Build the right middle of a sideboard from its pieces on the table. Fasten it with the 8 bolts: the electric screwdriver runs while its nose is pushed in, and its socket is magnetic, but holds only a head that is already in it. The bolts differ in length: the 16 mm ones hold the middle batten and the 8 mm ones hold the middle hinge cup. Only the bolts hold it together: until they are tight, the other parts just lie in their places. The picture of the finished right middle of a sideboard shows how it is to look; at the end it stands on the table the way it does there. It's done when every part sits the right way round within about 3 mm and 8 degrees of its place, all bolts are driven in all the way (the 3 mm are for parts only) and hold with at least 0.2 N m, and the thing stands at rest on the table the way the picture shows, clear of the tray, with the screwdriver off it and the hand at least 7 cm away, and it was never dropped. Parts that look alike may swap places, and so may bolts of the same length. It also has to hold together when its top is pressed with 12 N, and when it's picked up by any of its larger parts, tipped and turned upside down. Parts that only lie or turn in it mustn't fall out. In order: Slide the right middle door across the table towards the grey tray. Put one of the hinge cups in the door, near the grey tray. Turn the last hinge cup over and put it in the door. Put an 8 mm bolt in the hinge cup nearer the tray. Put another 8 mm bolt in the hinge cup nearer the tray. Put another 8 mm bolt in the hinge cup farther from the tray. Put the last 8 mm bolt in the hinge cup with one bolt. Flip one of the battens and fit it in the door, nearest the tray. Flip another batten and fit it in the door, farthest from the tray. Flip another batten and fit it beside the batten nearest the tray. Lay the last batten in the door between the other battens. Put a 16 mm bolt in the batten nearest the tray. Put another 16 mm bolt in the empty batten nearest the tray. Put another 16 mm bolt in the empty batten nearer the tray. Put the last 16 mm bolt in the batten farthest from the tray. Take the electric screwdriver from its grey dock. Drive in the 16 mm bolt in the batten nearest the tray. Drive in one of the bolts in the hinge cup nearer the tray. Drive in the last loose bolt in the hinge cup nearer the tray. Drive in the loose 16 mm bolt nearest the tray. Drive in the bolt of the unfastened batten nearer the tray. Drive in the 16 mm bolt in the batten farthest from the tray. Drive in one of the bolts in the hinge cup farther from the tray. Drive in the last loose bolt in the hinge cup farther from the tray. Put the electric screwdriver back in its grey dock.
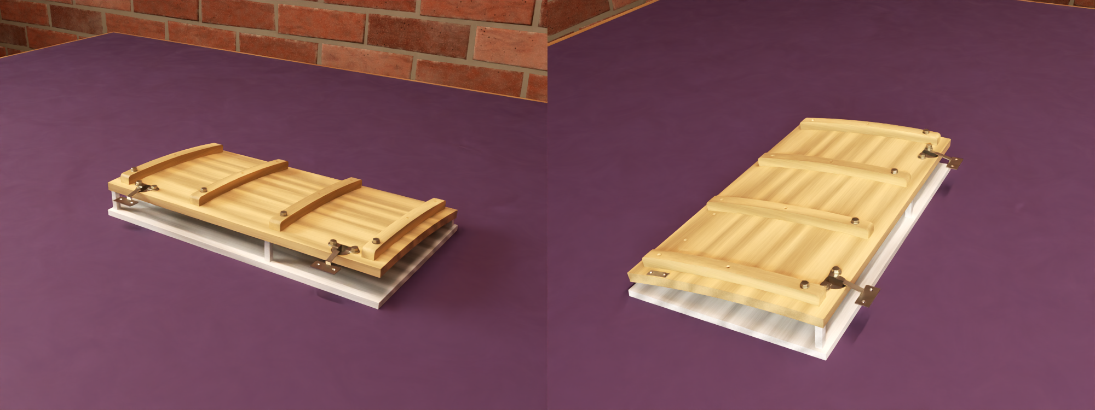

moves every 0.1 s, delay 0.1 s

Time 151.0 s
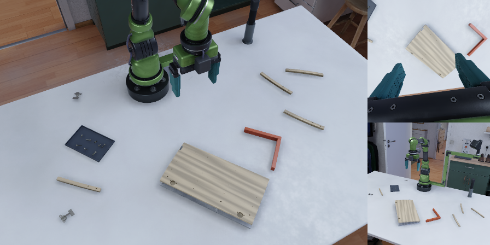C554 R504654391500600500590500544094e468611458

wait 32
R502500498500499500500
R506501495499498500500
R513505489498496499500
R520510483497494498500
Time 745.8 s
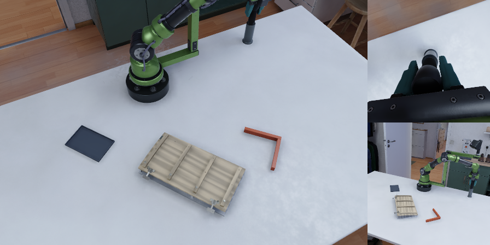C554 R570705541491596525594500533039e518635475

R502483495505500502500
R502479495505500502500
R502478495504500501500
R502478495505500501500
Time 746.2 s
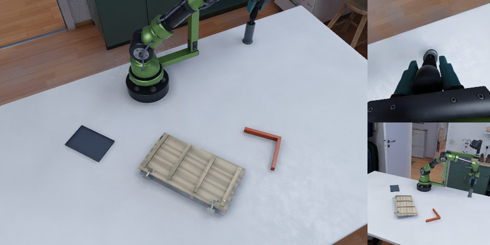C554 R570697539489594532594500533039e517633472

R503479494506500502500
R504480491507500503500
R504481489508500503500
R504480489508500503500
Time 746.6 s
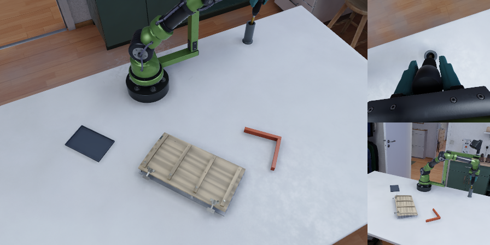C554 R572688535485590542594500533039e516632467

R503480490507500503500
R503483492505500502500
R502487494503500501500
hold
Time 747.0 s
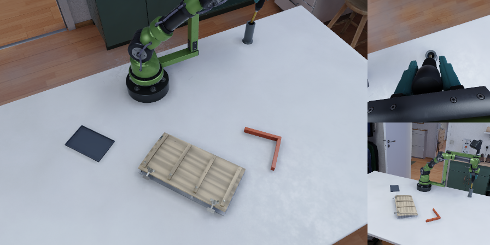C554 R573681531483585549594500533039e516632464

R500498499
hold
hold
Re494493511
hold
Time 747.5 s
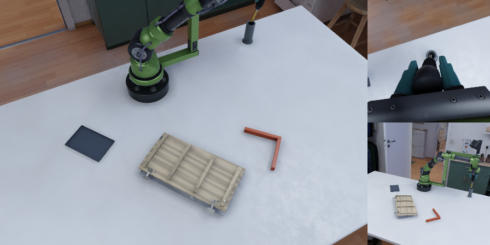C554 R573681531483585549594500533039e515631466

hold
R501499500
hold
hold
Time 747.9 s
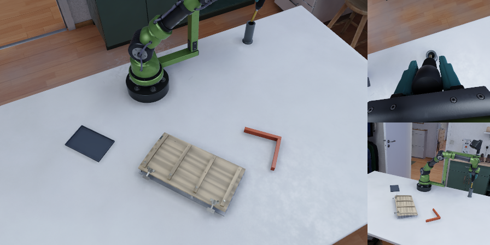C554 R573680531483585549594500533039e515631467

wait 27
R500499499
R501499495
R503498490
R505496482
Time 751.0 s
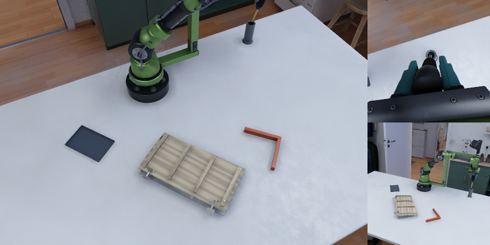C554 R573680530483585549594500533039e514631466

R505494476500499500500
R502491470500496500500
R496488467499493500500
R486487464498489499500
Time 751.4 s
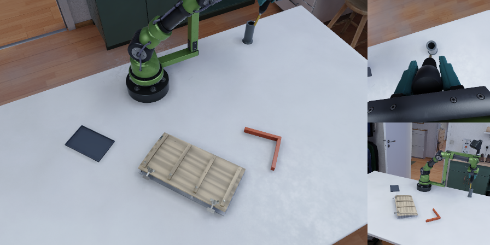C554 R575677518481585548593500537039e513630461

R477488463498486499500
R471490462498483499500
R467493461498481499500
R465496459498480499500
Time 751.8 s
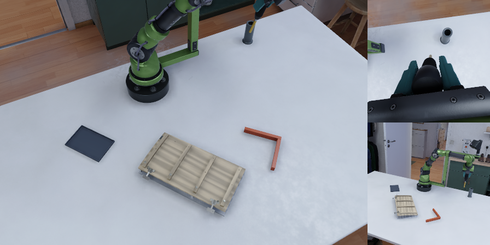C554 R564673502473587541582499557039e503624456

R465499457498480499500
R468499456498480499500e475489490
R470499455498479499500
R472500455498479498500
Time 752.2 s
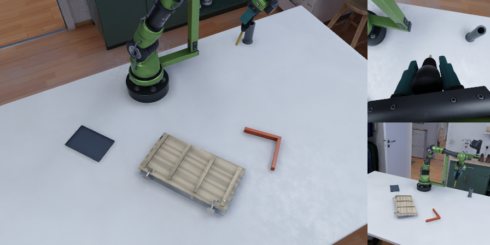C554 R549672483465589529562499578039e492618452

R474500454498479498500
R478500452499479499500
R481501450499479498500
R484503449499480498500
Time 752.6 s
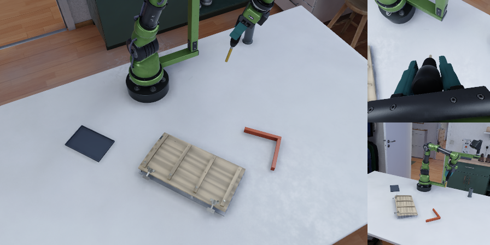C554 R538672462461591515535499594039e482615452

R486504449499481498500
R484504449499481498500
R481504450499482498500
R479504453500483498500
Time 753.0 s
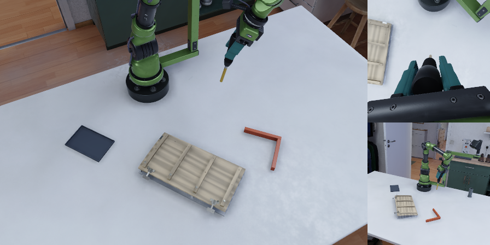C554 R531674440462592503506499600039e476613453

R477503455500483498500
R475502456500484498500
R473503458500485499500
R469504460500484499500
